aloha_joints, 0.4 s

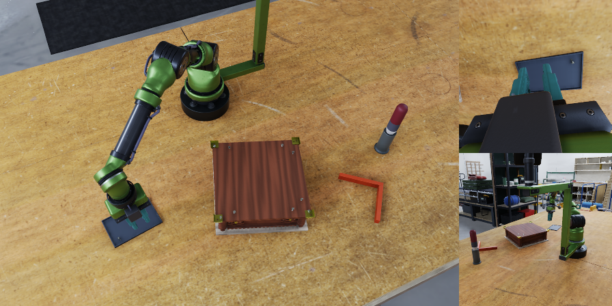R joints 37 47 -13 70 -5 80 -83, 389 -346 83, 5 12 -99, 12 -99 -12, 25. Camera 943 -341 1097, -53 24 -81, 41 91 1
[0.648, 0.812, -0.225, 1.230, -0.092, 1.404, -1.452, 0.26]

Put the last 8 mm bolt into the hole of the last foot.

[0.638, 0.920, -0.281, 1.147, -0.209, 1.241, -1.641, 0.26]
